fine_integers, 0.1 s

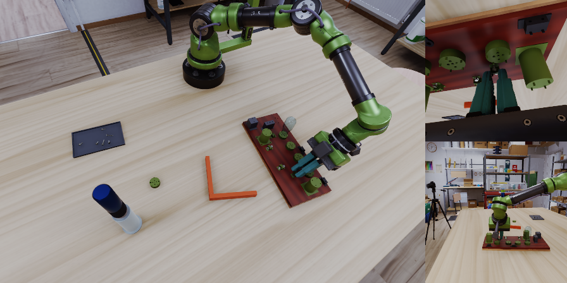R 528 10 42, -9 -55 -83, 99 -17 0, 10. Camera 622 -380 588, -45 34 -83, 52 85 7
52799,993,4231,20519,17328,-6298,996

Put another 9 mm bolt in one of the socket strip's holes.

52799,993,4330,20518,17322,-6300,998
